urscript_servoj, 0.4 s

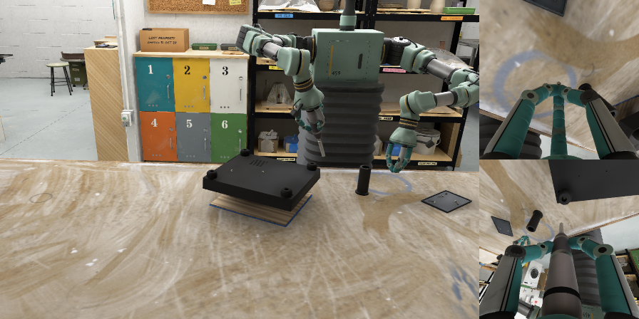R joints 104 35 -112 76 -78 97 -22, 527 -174 254, -27 36 -89, -89 -44 9, 23, tips 0 -17 145, 22 11 147, -14 7 145. L joints 72 41 -92 115 -142 84 45, 474 130 80, 21 -18 -96, 96 -15 24, 0, tips 0 3 145, 4 -2 145, -6 -4 147. Torso joints 377. Base. Camera 1805 -383 641, -93 -3 -38, -4 100 1
servoj([1.8185, 0.6090, -1.9473, 1.3215, -1.3590, 1.6950, -0.3800]) # right
rq_move(214) # right
set_thumb([0.000, -0.017, 0.145]) # right
set_index([0.022, 0.011, 0.147]) # right
set_middle([-0.014, 0.007, 0.145]) # right
servoj([1.2645, 0.7083, -1.6110, 2.0054, -2.4864, 1.4615, 0.7772]) # left
rq_move(255) # left
set_thumb([0.000, 0.003, 0.145]) # left
set_index([0.004, -0.002, 0.145]) # left
set_middle([-0.006, -0.004, 0.147]) # left
set_torso([0.377])
set_base([0.000, 0.000, 0.0000])

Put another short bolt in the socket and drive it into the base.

servoj([1.7040, 0.6194, -1.9079, 1.1959, -1.2501, 1.8025, -0.6583]) # right
rq_move(215) # right
set_thumb([0.000, 0.011, 0.127]) # right
set_index([-0.019, -0.013, 0.114]) # right
set_middle([0.022, -0.010, 0.115]) # right
servoj([1.3822, 0.5293, -1.7649, 2.0566, -2.4797, 1.4230, 0.3359]) # left
rq_move(164) # left
set_thumb([0.000, -0.027, 0.122]) # left
set_index([-0.031, 0.018, 0.108]) # left
set_middle([0.032, 0.019, 0.106]) # left
set_base([0.000, 0.000, -0.0003])
